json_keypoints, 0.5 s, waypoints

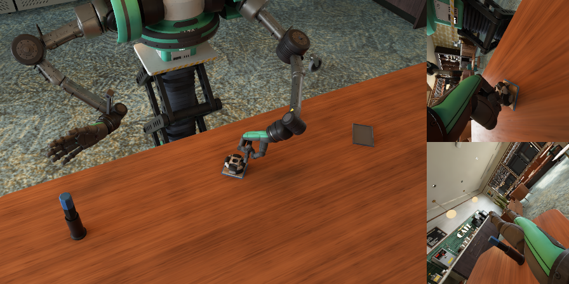R 375 -441 963, 98 -17 5, -17 -98 8, 49, tips 69 88 86, 34 146 93, 5 157 98, -23 148 93, -49 124 82. L 486 45 818, 20 -51 -84, 95 30 4, 0, tips 21 -44 81, 18 -48 125, 7 -44 74, -10 -40 66, -23 -39 60. Base. Camera 1259 -472 1810, -64 32 -70, 44 90 2
{"right": {"points": [257.1, -420.8, 956.8, 381.1, -407.0, 959.9, 369.5, -474.4, 965.6], "thumb": [68.6, 87.8, 86.2], "index": [34.3, 146.0, 93.3], "middle": [5.5, 156.8, 97.7], "ring": [-23.0, 148.0, 92.9], "little": [-49.5, 123.7, 81.9]}, "left": {"points": [462.8, 105.7, 918.9, 496.0, 47.6, 818.8, 476.9, 41.5, 818.0], "thumb": [20.7, -44.1, 80.8], "index": [17.5, -47.8, 124.6], "middle": [6.6, -43.5, 74.2], "ring": [-9.7, -39.8, 66.0], "little": [-22.5, -38.9, 59.8]}, "base": [0.0, 0.0, 0.000]}

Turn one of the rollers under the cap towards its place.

{"right": {"points": [257.1, -420.9, 956.8, 381.1, -407.2, 959.9, 369.6, -474.3, 965.5], "thumb": [68.1, 88.6, 86.2], "index": [34.4, 145.9, 93.8], "middle": [5.5, 156.8, 97.4], "ring": [-22.9, 148.0, 92.9], "little": [-49.5, 123.6, 82.2]}, "left": {"points": [462.0, 104.2, 913.6, 495.2, 46.1, 813.5, 476.2, 40.0, 812.7], "thumb": [20.5, -44.3, 80.6], "index": [17.4, -48.0, 125.2], "middle": [6.6, -43.7, 73.5], "ring": [-9.8, -40.5, 65.2]}}
